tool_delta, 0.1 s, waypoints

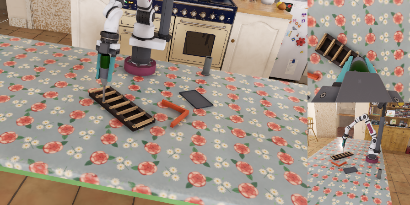R -135 506 997, -7 97 -22, -95 0 31, 37. Camera 644, 6 51 86, 99 -12 0

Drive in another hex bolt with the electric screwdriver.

R500500501501500500463
